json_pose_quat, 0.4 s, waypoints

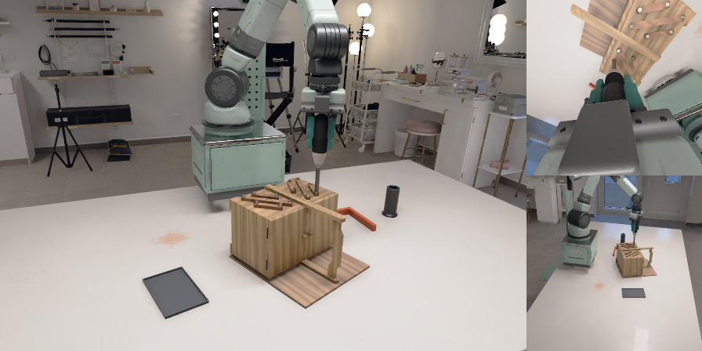R 378 80 296, 0 0 -100, -54 -84 0, 35. Camera 1160 -374 549, -87 35 -35, 37 93 2
{"arm": {"position": [0.378, 0.080, 0.296], "rotation": [0.000, 0.960, -0.280, 0.001], "gripper": 0.035}}

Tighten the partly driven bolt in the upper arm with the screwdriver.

{"arm": {"position": [0.378, 0.081, 0.291], "rotation": [0.000, 0.960, -0.279, 0.002], "gripper": 0.000}}
